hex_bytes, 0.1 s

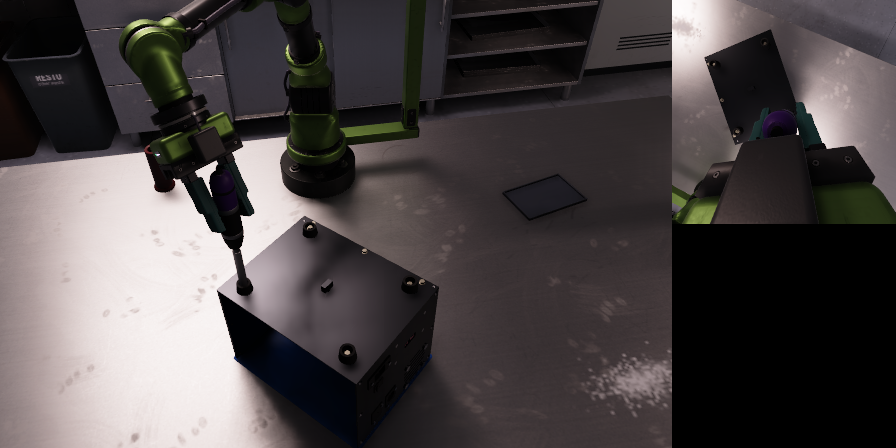R -157 496 545, 33 86 -38, -75 0 -66, 34. Camera 1587, -3 69 72, 100 4 0

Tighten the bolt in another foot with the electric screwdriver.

80E8007E5800800800FFF
